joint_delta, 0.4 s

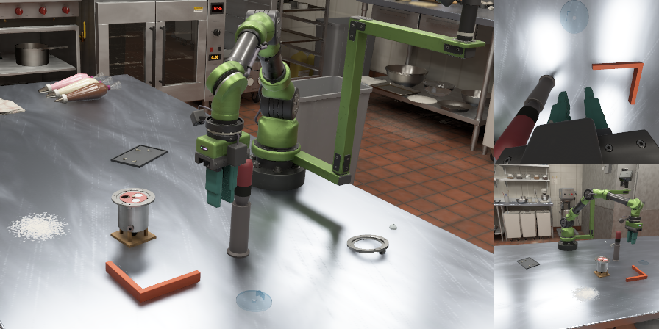R joints -36 40 7 66 -31 89 -85, 406 333 165, 0 0 -100, 98 19 0, 25. Camera 1037 1230 657, -57 -74 -36, -81 59 6

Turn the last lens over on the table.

R418483528541493469554505
